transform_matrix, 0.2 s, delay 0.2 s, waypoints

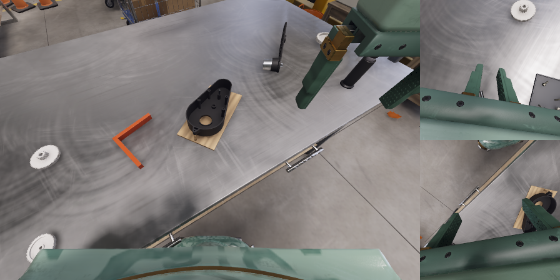R 366 -188 1034, 0 0 -100, 0 100 0, 110. L 257 646 867, 59 -22 -77, -60 -76 -24, 26. Base. Head 0 60. Camera 206 0 1197, 50 0 -87, 0 -100 0
right matrix: -1.000 0.000 -0.002 0.366 0.000 1.000 0.000 -0.188 0.002 0.000 -1.000 1.034; gripper: 0.110
left matrix: 0.532 -0.604 0.594 0.257 -0.611 -0.759 -0.225 0.646 0.586 -0.243 -0.773 0.867; gripper: 0.026
base: 0.000 0.000 0.000
head: 0.000 1.046

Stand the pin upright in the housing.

right matrix: -1.000 0.000 -0.002 0.367 0.000 1.000 -0.001 -0.188 0.002 -0.001 -1.000 1.034
left matrix: 0.637 -0.418 0.647 0.227 -0.357 -0.905 -0.233 0.696 0.683 -0.083 -0.726 0.847
head: -0.003 1.044
